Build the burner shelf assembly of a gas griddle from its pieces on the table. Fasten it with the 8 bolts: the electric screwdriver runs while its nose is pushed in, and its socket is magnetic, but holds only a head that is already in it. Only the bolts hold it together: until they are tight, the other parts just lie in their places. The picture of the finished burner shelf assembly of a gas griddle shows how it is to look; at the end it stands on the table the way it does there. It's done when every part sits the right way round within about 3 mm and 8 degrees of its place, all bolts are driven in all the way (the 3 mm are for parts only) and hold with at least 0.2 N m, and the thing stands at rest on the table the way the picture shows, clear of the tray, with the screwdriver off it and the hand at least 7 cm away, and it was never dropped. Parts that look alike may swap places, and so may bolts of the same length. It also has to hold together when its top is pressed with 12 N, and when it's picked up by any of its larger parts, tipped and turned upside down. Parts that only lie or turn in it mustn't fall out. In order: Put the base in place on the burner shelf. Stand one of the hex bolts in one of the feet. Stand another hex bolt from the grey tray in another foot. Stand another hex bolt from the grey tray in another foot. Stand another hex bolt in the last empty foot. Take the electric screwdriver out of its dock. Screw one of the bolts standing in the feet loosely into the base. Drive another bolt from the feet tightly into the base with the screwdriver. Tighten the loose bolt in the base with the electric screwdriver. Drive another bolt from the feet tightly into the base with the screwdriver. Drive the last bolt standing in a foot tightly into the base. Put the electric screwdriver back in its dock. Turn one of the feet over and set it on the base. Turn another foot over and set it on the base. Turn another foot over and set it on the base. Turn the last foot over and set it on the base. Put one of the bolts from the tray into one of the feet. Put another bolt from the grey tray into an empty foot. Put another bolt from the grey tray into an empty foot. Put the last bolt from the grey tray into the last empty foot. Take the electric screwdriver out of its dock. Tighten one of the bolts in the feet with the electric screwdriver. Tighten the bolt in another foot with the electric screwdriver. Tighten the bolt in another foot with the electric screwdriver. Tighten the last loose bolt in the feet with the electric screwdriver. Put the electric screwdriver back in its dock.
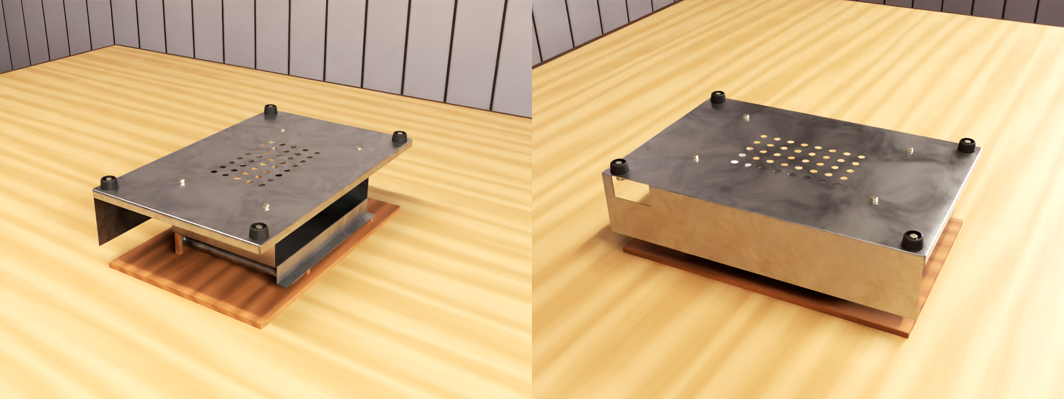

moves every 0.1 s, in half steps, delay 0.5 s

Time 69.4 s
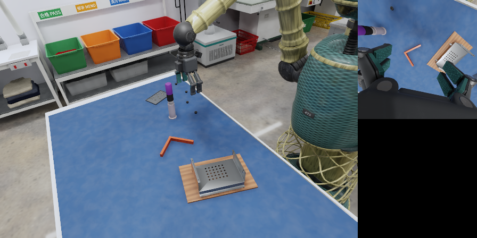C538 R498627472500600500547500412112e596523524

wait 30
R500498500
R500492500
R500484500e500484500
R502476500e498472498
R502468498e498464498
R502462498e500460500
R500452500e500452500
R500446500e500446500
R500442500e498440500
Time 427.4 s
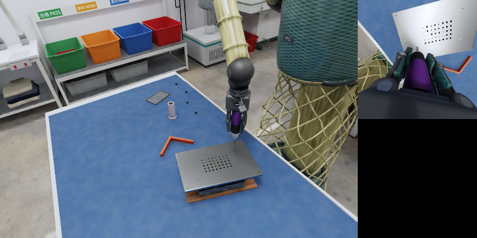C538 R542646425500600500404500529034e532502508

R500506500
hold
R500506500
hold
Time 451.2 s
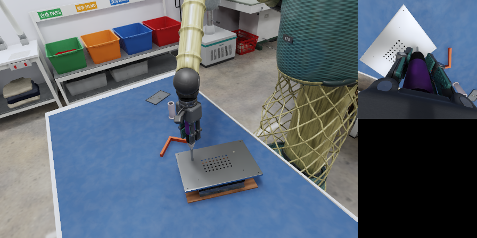C538 R497647416499600500432499573034e523516508

R506496582
R508506598
R508512604
R510512604
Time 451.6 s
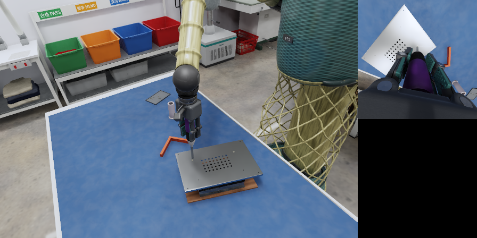C538 R497643418500600501432499573034e523512511

R510510605
R510508605
R509512608502500498500
R509514608
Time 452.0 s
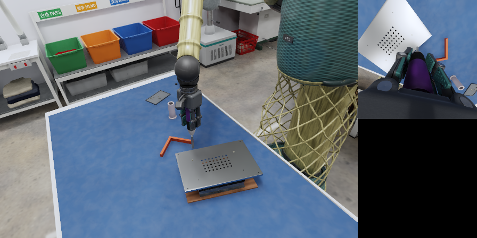C538 R499643433500600500432500573034e522506520

R508514606e499476552
R508512604
R510510604
R510510604
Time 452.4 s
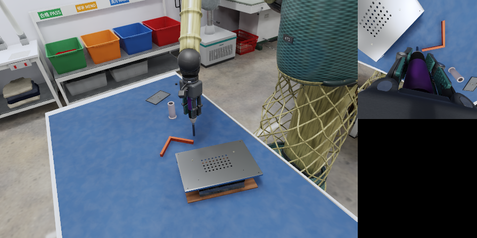C538 R501646456500600500432500573034e521498533

R508510606
R508512606
R510512604
R510512602502500498500
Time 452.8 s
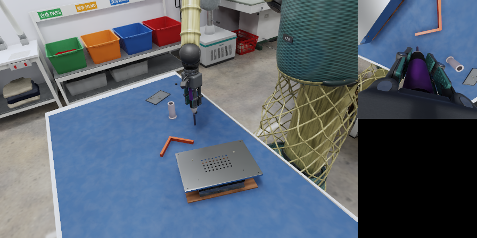C538 R503650479500600500432500573034e520493546

R510512600
R509510588
R507510574e506492520
R505512550
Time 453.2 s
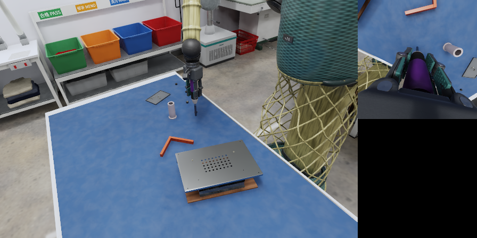C538 R505653503500600500432500573034e521489557

R504516524
R501512508
hold
hold
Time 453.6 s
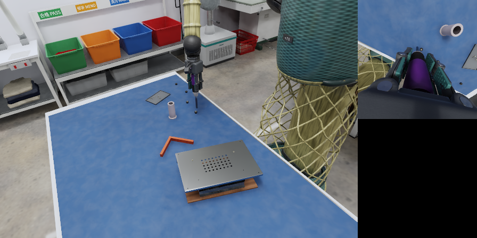C538 R507656524501600500432501573034e521487568

hold
hold
R500498500
hold
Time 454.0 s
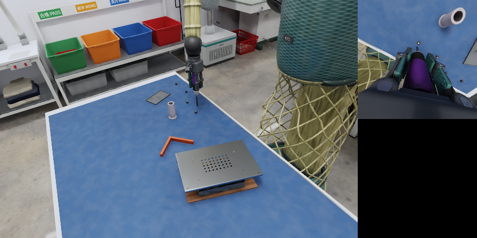C538 R507659531502600501432501573034e521488567

hold
hold
hold
hold
